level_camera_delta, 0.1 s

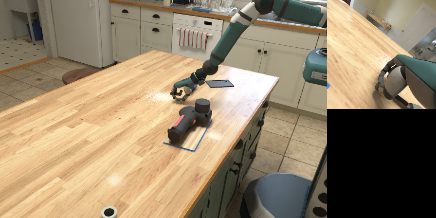R 100 641 1282, -15 98 -11, -92 -10 37, 0, tips 18 39 106, 20 51 108, 6 44 66. Base. Camera 653, 2 47 88, 100 -4 0

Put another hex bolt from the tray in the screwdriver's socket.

R502497492504498517501t501503499i500497498m500500500
